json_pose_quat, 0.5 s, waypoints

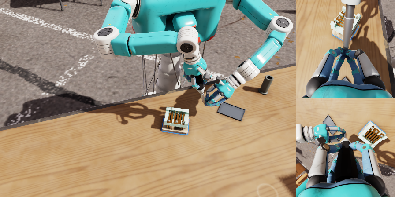R 498 -102 245, 1 34 -94, -64 -72 -27, 27, tips 0 -20 123, 21 0 123, 0 20 122, -19 0 123. L 498 -37 100, -1 -73 -68, -66 -51 55, 0, tips 0 5 122, 6 0 122, 0 -5 122, -6 0 124. Base. Camera 1136 -525 922, -65 22 -72, 31 95 1
{"right": {"position": [0.498, -0.102, 0.245], "rotation": [0.166, -0.927, 0.334, 0.054], "gripper": 0.027, "thumb": [0.000, -0.020, 0.123], "index": [0.021, 0.000, 0.123], "middle": [0.000, 0.020, 0.122], "ring": [-0.019, 0.000, 0.123]}, "left": {"position": [0.498, -0.037, 0.100], "rotation": [0.372, 0.858, -0.326, 0.138], "gripper": 0.000, "thumb": [0.000, 0.005, 0.122], "index": [0.006, 0.000, 0.122], "middle": [0.000, -0.005, 0.122], "ring": [-0.006, 0.000, 0.124]}, "base": [0.000, 0.000, 0.000]}

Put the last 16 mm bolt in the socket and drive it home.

{"right": {"position": [0.498, -0.102, 0.247], "rotation": [0.166, -0.928, 0.330, 0.053], "gripper": 0.012, "thumb": [0.001, 0.002, 0.111], "index": [-0.013, 0.003, 0.100], "middle": [0.004, -0.013, 0.100], "ring": [0.012, 0.002, 0.102]}, "left": {"position": [0.497, -0.036, 0.099], "rotation": [0.370, 0.860, -0.324, 0.135], "gripper": 0.020, "thumb": [0.000, 0.017, 0.124], "index": [0.018, 0.000, 0.123], "middle": [0.000, -0.017, 0.123], "ring": [-0.017, 0.000, 0.124]}}
